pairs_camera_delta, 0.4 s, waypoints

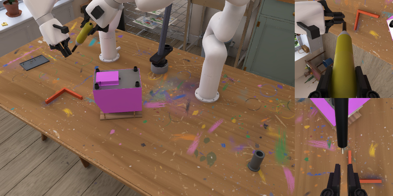R -385 -221 1265, 47 82 31, -56 56 -62, 10. L -234 -287 1079, -66 49 57, 68 72 16, 33. Camera 928, 1 -75 -66

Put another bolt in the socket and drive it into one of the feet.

R: position x=-50 y=-5 z=+56 rotation rx=+13.7 ry=+19.9 rz=+12.1 | L: position x=+15 y=-2 z=-55 rotation rx=-4.5 ry=+3.4 rz=-17.6 grip=-33
